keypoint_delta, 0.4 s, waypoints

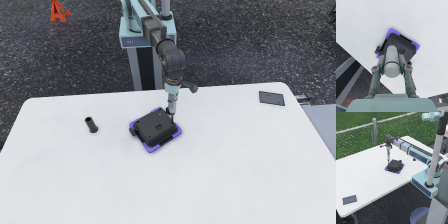R 22 698 598, 0 100 -1, -39 -1 -92, 33. Base. Camera 949, 0 79 61, 100 0 0

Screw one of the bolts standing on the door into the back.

R501508498495499493502500511
